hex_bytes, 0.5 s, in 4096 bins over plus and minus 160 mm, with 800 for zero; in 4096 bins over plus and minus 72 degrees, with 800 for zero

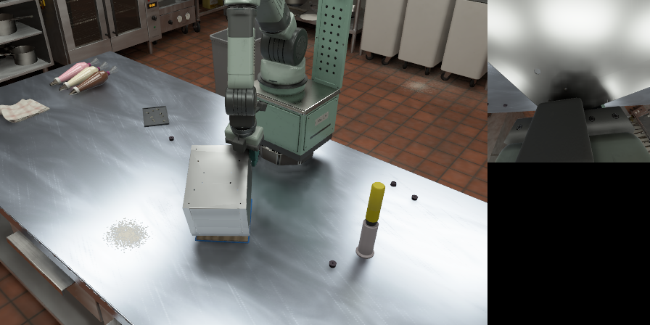R 9 733 1089, 7 96 29, -92 -5 39, 39. Camera 892, 0 57 82, 100 0 0

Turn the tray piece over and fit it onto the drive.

7BC7DCA1982E91280DB00
